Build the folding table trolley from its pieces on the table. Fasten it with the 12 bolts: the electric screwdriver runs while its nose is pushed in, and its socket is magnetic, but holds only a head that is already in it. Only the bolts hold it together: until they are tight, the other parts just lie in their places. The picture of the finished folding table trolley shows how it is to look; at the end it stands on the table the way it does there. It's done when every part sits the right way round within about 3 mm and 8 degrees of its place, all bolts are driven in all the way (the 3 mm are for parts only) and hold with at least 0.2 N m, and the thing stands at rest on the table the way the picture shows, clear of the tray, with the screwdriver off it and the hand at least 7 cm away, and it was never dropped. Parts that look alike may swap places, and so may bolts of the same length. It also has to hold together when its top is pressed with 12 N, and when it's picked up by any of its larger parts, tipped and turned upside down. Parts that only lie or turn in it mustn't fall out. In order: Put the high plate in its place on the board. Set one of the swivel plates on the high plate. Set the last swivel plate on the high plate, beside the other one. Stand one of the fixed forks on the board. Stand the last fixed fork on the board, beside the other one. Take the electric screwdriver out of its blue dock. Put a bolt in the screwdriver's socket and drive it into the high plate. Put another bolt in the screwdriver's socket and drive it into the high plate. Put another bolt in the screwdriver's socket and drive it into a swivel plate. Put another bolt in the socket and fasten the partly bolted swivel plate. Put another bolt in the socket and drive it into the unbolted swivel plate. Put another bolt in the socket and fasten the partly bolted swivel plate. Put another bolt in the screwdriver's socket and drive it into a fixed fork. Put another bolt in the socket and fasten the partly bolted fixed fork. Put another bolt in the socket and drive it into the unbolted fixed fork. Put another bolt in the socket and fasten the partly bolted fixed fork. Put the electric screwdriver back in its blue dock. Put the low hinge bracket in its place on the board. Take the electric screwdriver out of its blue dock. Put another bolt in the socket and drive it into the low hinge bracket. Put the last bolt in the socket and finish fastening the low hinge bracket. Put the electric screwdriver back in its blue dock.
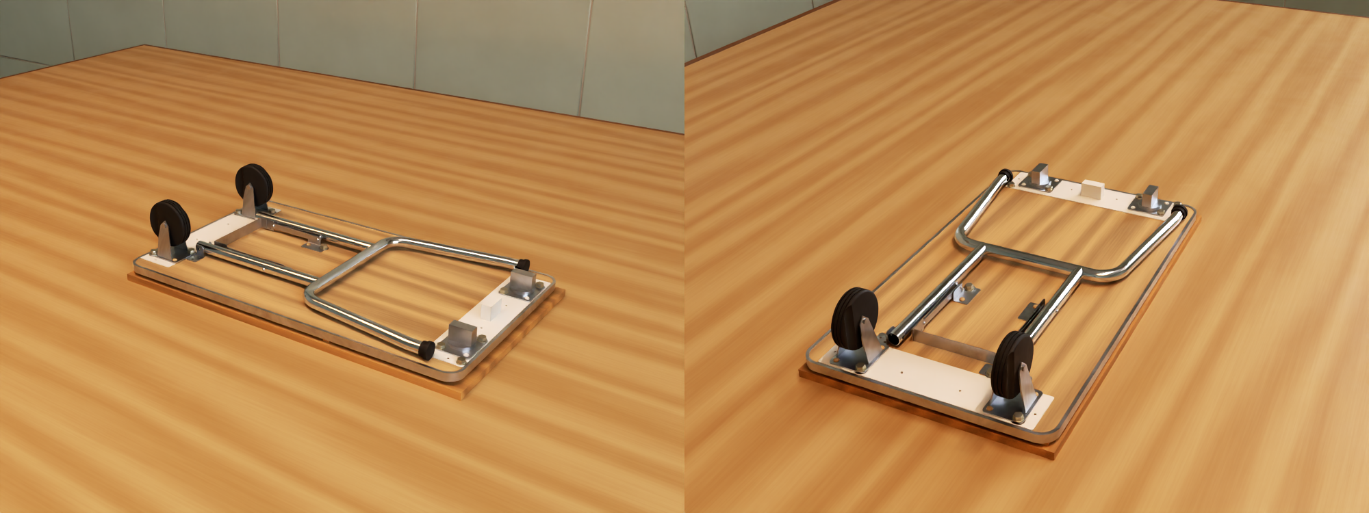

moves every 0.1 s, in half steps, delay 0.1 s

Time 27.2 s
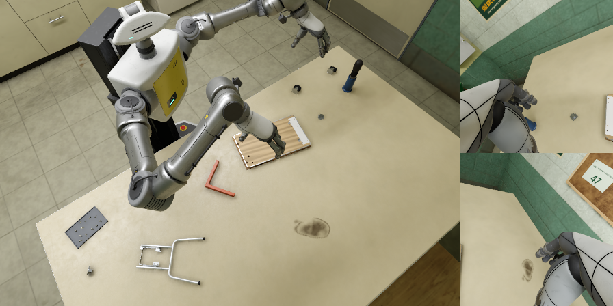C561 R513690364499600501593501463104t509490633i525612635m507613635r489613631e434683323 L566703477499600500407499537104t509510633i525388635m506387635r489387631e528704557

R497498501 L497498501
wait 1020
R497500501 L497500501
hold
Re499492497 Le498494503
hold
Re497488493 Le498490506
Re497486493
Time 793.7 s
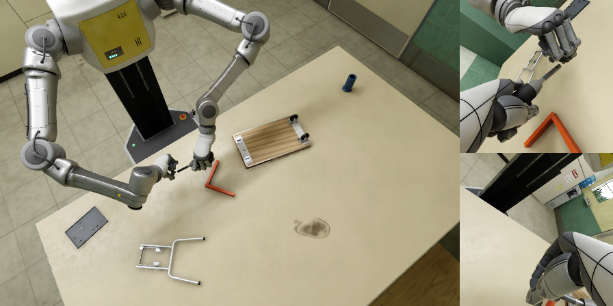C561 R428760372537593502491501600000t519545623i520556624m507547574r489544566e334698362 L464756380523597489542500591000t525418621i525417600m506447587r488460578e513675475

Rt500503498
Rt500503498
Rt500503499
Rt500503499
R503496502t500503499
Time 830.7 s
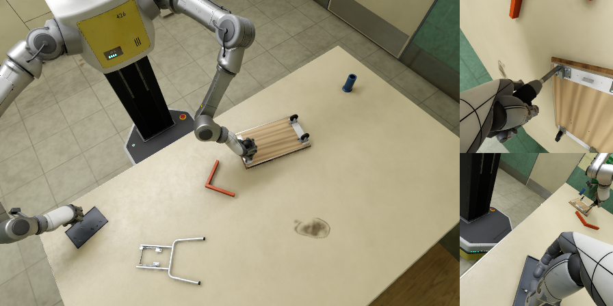C561 R331768328491599505578504563000t518539622i519562623m507547580r489543571e279681372 L511750402578531555465449579000t525419621i525418600m506448587r488460577e495656449

R501524503500504500500 L500496504500498500500
R502540504 L498492499503500499500
R501542503499504502500 L497492486515500495500
R501538503 L491492473526500493500e449512453
R499528502e514520497 L487492465533500490500
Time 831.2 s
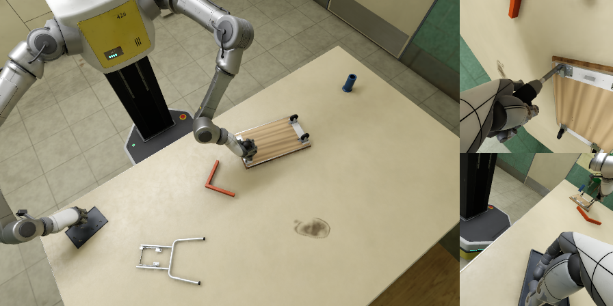C561 R332777328491599505580504560000t518539622i519562623m507547580r489543571e281686372 L511748400578526557464444575000t525419621i525418600m506448587r488460578e493656448

R500518504 L486492463535500489500
L486494463536500488500
R501502506t500503500i500498500 L488498464535500489500m500501495
Rt501505500i500497501 L488502466533500490500
L490502475526502493500e454562480
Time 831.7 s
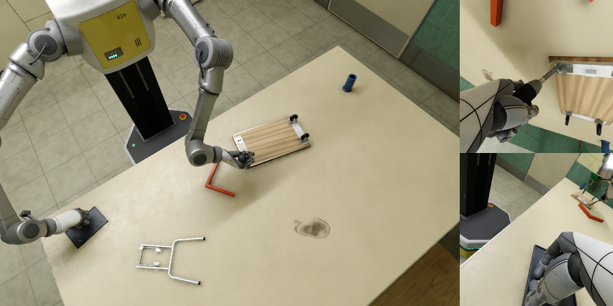C561 R332780329491599505580504560000t518541622i519560623m507547580r489543571e282689372 L508746389579499562457427553000t525419621i525418600m506448587r488460578e476664435

R499500502t501504500i500497501 L494498491
Rt500501500i500499501 L499492502e501518503
Rt500503499i500499500m500500499r500500499e504510498 L501486503
Ri500499499m500500497r500500497 L500484500500500500500
Rt500503499i500499500m500500496
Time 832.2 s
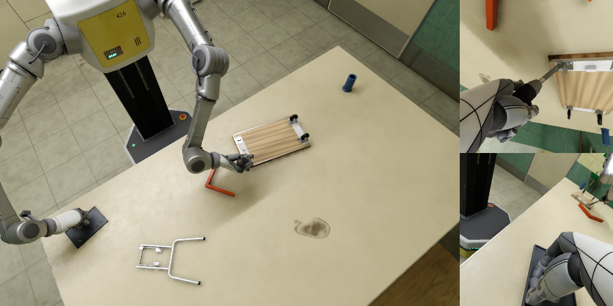C561 R332781328491599505580504560000t519545622i520557623m507547579r489543571e283688372 L507744387579492561456424547000t525419621i525418600m506448587r488460578e472671433

Rr500500497
Rm500500497r500501497
hold
hold
hold
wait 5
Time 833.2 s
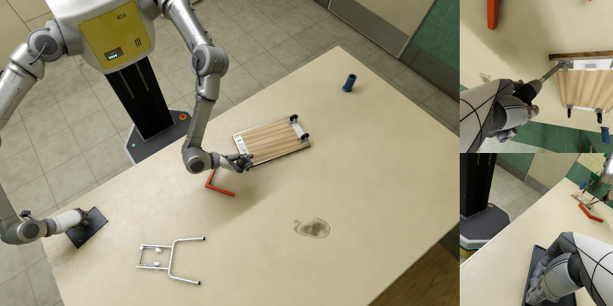C561 R332780328491599505580504560000t519545622i520557623m507548574r489544566e282689372 L507743386579491561456424547000t525419621i525418600m506448587r488460578e472671433

hold
hold
hold
hold
hold
hold
hold
Rt500503499
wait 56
Rt500504498
hold
hold
hold
hold
hold
hold
hold
hold
hold
hold
hold
hold
hold
hold
hold
hold
hold
hold
R501488503 L499486497499500502500
R501466506 L496468488498502503500
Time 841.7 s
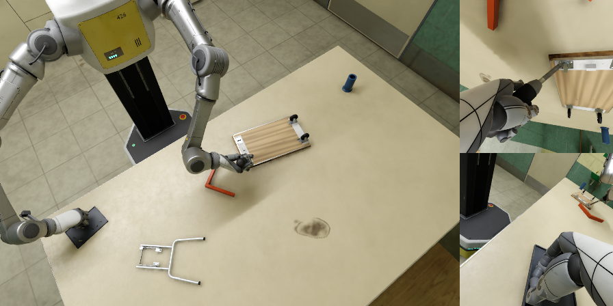C561 R332780328491599505580504560000t519545622i520557623m507548574r489544566e282689372 L507743386579491561456424547000t525419621i525418600m506448587r488460578e472671433

R516448515498498499500 L490460479495508516500e504460498
R543444530498494496500 L480464468487518535500
R565454544498492496500 L474476462482524550500
R576468551498492496500 L470492462481528556500
R584478551499490494500 L468502461479530558500
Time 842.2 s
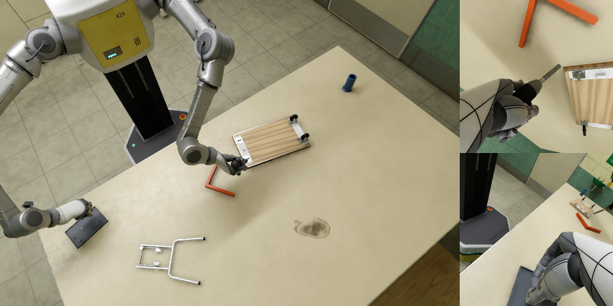C561 R342769335492600503577504564000t519545622i520557623m507548574r489544566e279680372 L502737377586519548485420558000t525419621i525418600m506448587r488460578e478658436

R585486549499490494500 L468508461478530560500
R585492549499492494500 L467514462480530561500e550500541
R584494551498492496500 L467520462480530561500
R583494553498492496500 L467524462478528560500
R584492551499492494500 L468524465478528560500
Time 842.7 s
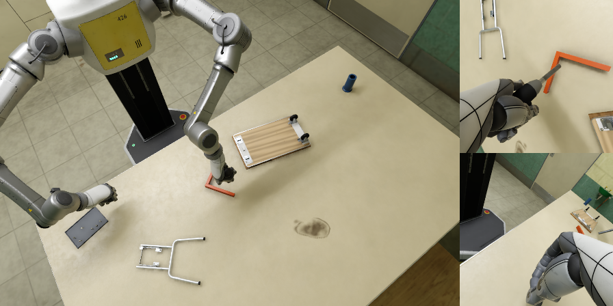C561 R365767348496600500571503570000t519545622i520557623m507548574r489544566e284682369 L491743364570569517543439566000t525419621i525418600m506448587r488460578e492655447

R583496548500492496500 L466532468480530561500
R585498545499492497500 L466536468478530560500
R585496545498494496500 L464540467478530560500
R587494546497494493500 L463542469478530560500
R586492548499492494500 L458540476479528558500
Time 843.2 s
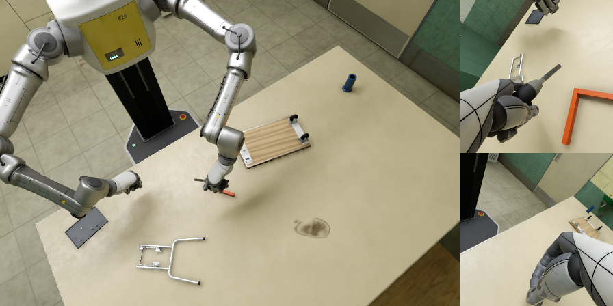C561 R389766360499600498566502575000t519545622i519557623m507548574r489544566e297686364 L480754353525596489582485555000t525419621i525418600m506448587r488460578e499671454

R588492544498492496500t500503499e576512485 L458538485482526555500e441602474
R585494542498492496500 L458536492485524550500
R580494539498492496500 L457532501486520544500
R576492534498492496500 L455528511490514531500
R571486526498494496500 L457516520495508516500
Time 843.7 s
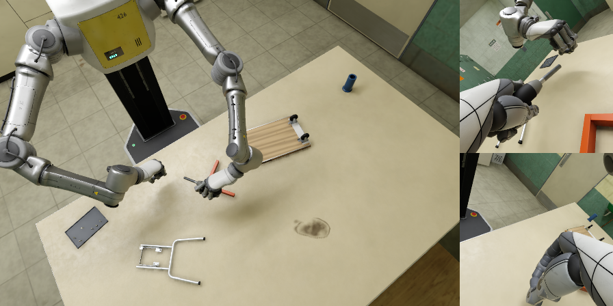C561 R412765371502600497560501580000t519545622i519557623m507548574r489544566e316690360 L467764349477594474589532534000t525419621i525418600m506448587r488460578e485694448

R563482521498496496500 L463508524
R552480512498496496500 L472502522
R538480503 L483500515
R525478497 L492498509499500502500
R514484497
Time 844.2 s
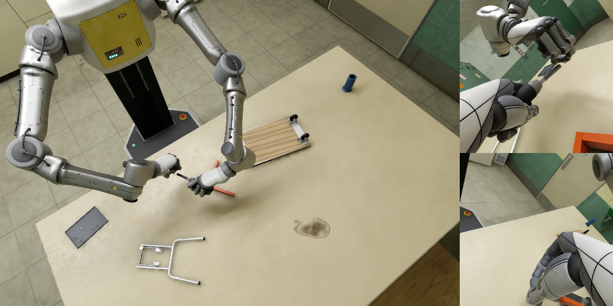C561 R426761374505600496557501582000t519545622i519557623m507548574r489544566e329690359 L459767353473592473588535532000t525419621i525418600m506448587r488460578e486700452

R506492499
L498494503502500501500
hold
L500496504
hold
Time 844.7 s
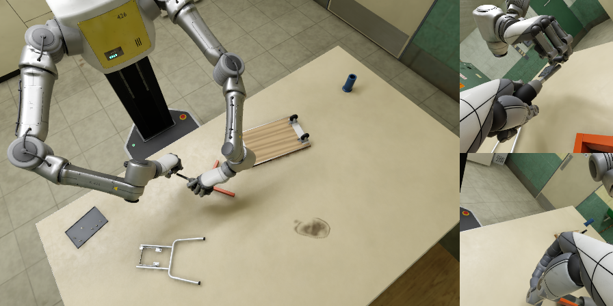C561 R428760373505600496557501582000t519545622i519557623m507548574r489544566e331689359 L459767352472592473588536532000t525419621i525418600m506448587r488460578e486700452

hold
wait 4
Rt500503499
Rt500503499
hold
hold
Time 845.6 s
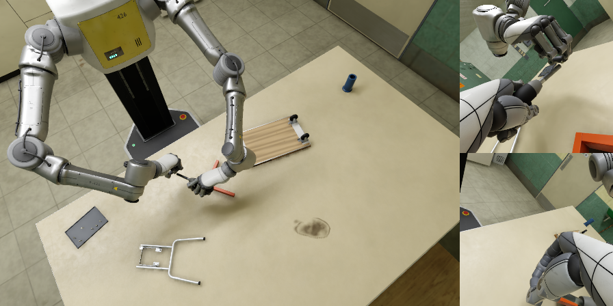C561 R428760373505600496557501582000t519545622i519557624m507548574r489544566e331689359 L459767352472592474588536532000t525419621i525418600m506448587r488460578e486700452

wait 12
Rt500503498
Rt500503498
Rt500503498
Rt500503499
Rt500503499
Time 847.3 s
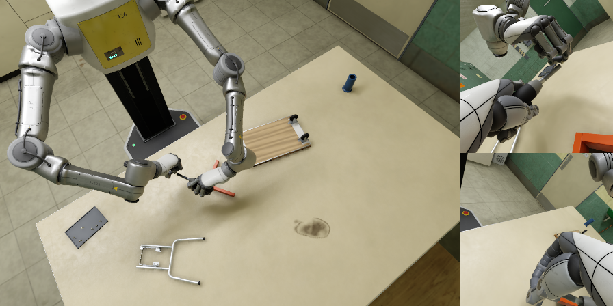C561 R428760373505600496557501582000t519545622i519557624m507548574r489544566e331689359 L459767352472592474588536532000t525419621i525418600m506448587r488460578e486700452

Rt500503499
Rt500503499
Rt500503499
Rt500503499
Rt500502499
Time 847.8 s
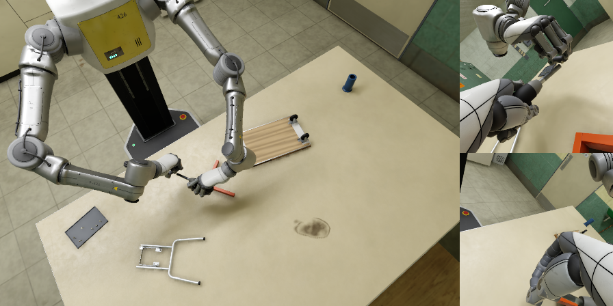C561 R428760373505600496558501582000t519545622i519557624m507548574r489544566e331689359 L459767352472592474588536532000t525419621i525418600m506448587r488460578e486700452

Rt500502499
Rt500502499
Rt500502499
Rt500503499i501497499
Rt500503499
R504498500t499503499
R509500496t500503498i500498499
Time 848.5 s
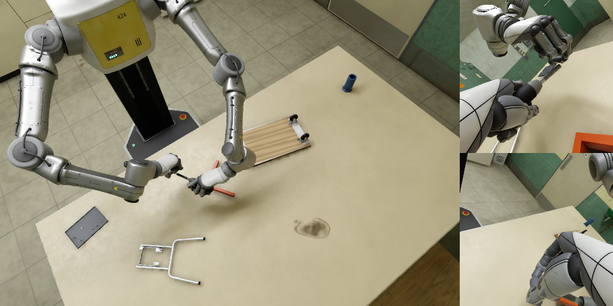C561 R428760373505600496557501582000t519545623i520557624m507548574r489544566e331689359 L459767352472592474588536532000t525419621i525418600m506448587r488460578e486700452

R508500495t500503498
R507498497t500503498
R506496499t500504498
R504496500t500504498
Rt500504499
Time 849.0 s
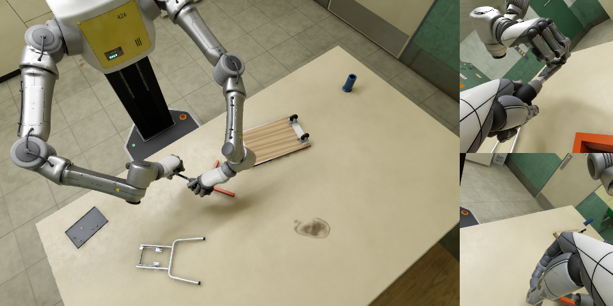C561 R430760371505600496557501582000t519545622i520557623m507548574r489544566e333690359 L459767352472592474588536532000t525419621i525418600m506448587r488460578e486700452

R502496501t500504499
R503496502
R503498502t500503498
R503498502t500503498
R503496502499500502500t500503498 L497494505501500498500
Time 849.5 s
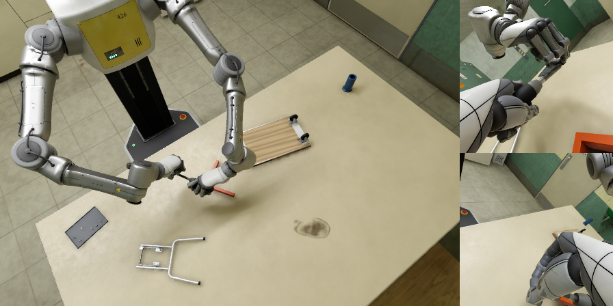C561 R430759371505600496557501582000t519545623i520557624m507548574r489544566e334690359 L459767352472592474588536532000t525419621i525418600m506448586r488460578e486700452

R503494502488502507500t500503498 L499494509510496492500e504482490
R504496505477506514500t500504499 L504494512523494486500
R506494506470508517500t500504499 L505492515530492483500
R506496506469508518500t500504499 L504490517531492482500
R506496506468508517500t500503498 L502490515531492482500
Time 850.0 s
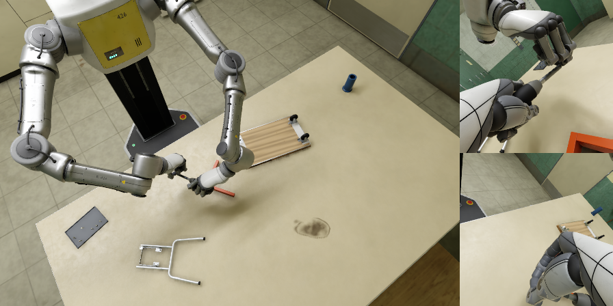C561 R431759371494598479560520577000t519545623i520557624m507548574r489544566e341679357 L461767355482598489589521541000t525419621i525418600m506448586r488460577e488693450

R503496507468508517500t500503498 L503490514531492482500
R503496507469508518500t500503499 L502488515531492482500e476462463
R503500507469508518500 L503488514531492482500
R504500505468508517500 L503488514531492482500
R504500505469508518500 L501486513529492481500
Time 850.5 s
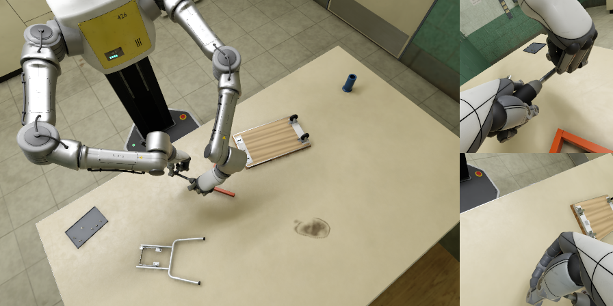C561 R431759371478587456560548564000t519545623i520557624m507548574r489544566e353669358 L463766359497599514587495549000t525419621i525418600m506448586r488461577e484685443

R501500506478506512500 L499488509520494487500
R496498507 L498492506
R493500507
R493502507
R493502507
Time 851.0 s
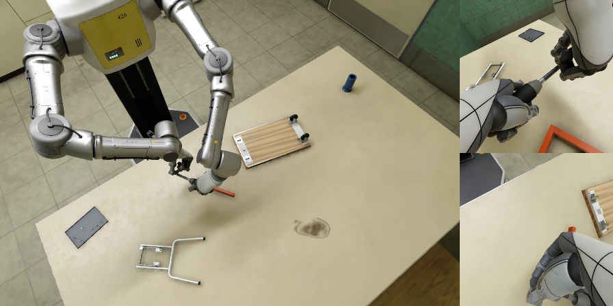C561 R431760371468577444558562553000t519545623i520557624m507548574r489544566e363665360 L463764361505595529583480551000t525419621i525418600m506448586r488460577e479682439

R490500508
R491500506t500503499i500498499
R491500506
hold
hold
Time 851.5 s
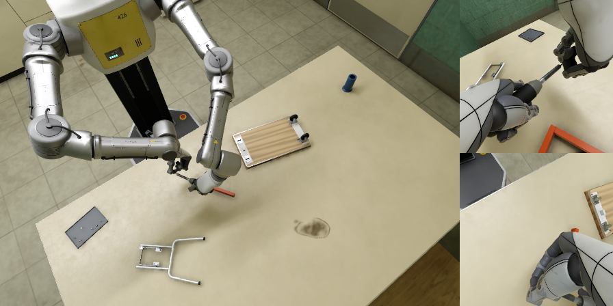C561 R429760372469577444557562553000t519546622i520556623m507547574r489544566e361665360 L463764361505596529583480551000t525419621i525418600m506448586r488460577e479682439

hold
hold
hold
hold
hold
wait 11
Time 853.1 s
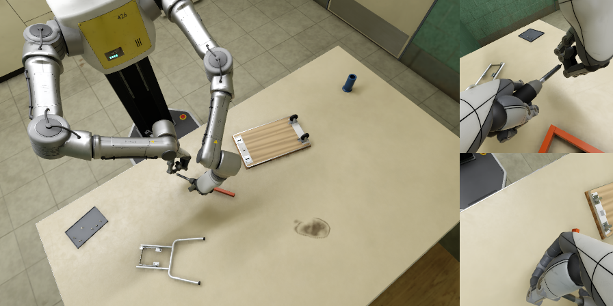C561 R429760373468577444557562553000t519546622i520557623m507547574r489544566e361665360 L463764361505596529583480551000t525419621i525418600m506448586r488460577e479682439

hold
hold
hold
hold
hold
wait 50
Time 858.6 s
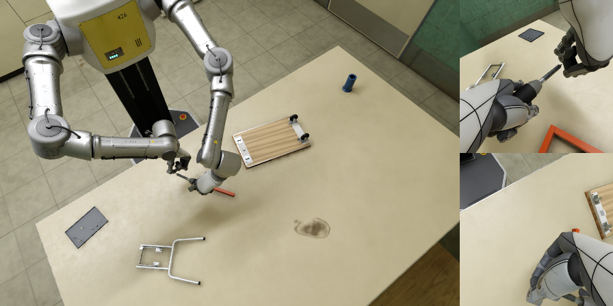C561 R429760373468577444557562553000t519546622i520557623m507547574r489544566e361665360 L463764361505596529583480551000t525419621i525418600m506448586r488460577e479682439

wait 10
R498498503 L500494504
R494488517t500501499i500499499m499500501r500500501e506490502 L514490497498500499500
R487478532t500497500i500502500m499500502r500499503 L534484488498500496500e463500476
R478474531499486502500t499494500i499505501r500499505 L538480493491500485500
R471480519499470502500t499494500i499505501m500500502 L533476504483500470500
